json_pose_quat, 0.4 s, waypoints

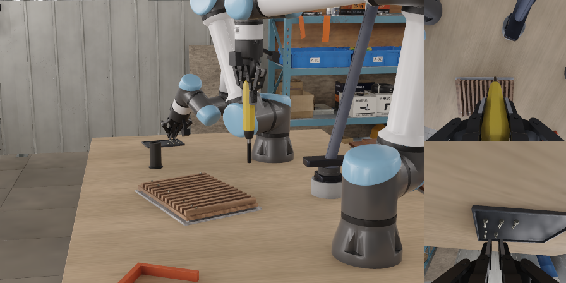R 390 -706 40, 20 -59 -78, 95 31 0, 11. L 236 2 294, -2 -1 -100, -36 93 0, 29. Camera 569 1569 539, -14 -96 -23, -99 15 0
{"right": {"position": [0.390, -0.706, 0.040], "rotation": [0.268, 0.553, 0.765, -0.191], "gripper": 0.011}, "left": {"position": [0.236, 0.002, 0.294], "rotation": [0.011, 0.185, -0.983, 0.002], "gripper": 0.029}}

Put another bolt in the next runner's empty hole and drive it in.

{"left": {"position": [0.235, 0.004, 0.297], "rotation": [0.011, 0.184, -0.983, 0.000], "gripper": 0.019}}
